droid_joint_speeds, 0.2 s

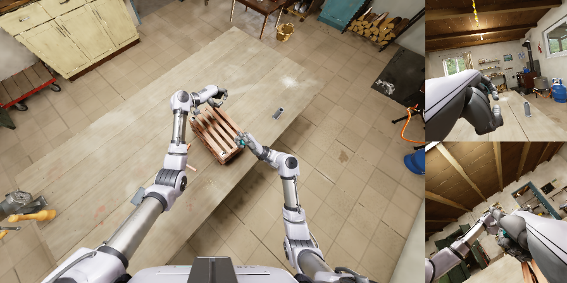R joints -6 14 115 106 -57 -9, 413 -68 319, -15 98 -9, 89 17 43, 0, tips 67 94 80, 21 33 66, 5 30 60, -10 27 56, -27 38 69. L joints 36 -13 72 55 -66 -34, 650 -56 292, 4 -71 -70, -67 50 -54, 1, tips 16 -35 109, 22 -59 110, 5 -44 74, -11 -40 66, -27 -37 60. Torso joints 702. Base. Head 0 69. Camera 216 0 869, 36 0 -93, 0 -100 0

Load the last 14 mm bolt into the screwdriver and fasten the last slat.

[-0.02, 0.01, 0.09, -0.03, 0.03, 0.07, 1.00, 0.000, 0.000, 0.000, 0.000, 0.000, 0.000, 0.000, 0.000, 0.000, 0.000, 0.000, 0.000, 0.000, 0.000, 0.000, 0.00, 0.00, 0.00, 0.00, 0.00, 0.00, 0.99, 0.000, 0.000, 0.000, 0.000, 0.000, 0.000, 0.000, 0.000, 0.000, 0.000, 0.000, 0.000, 0.000, 0.000, 0.000, 0.000, 0.000, 0.000, 0.00, 0.00, 0.00]
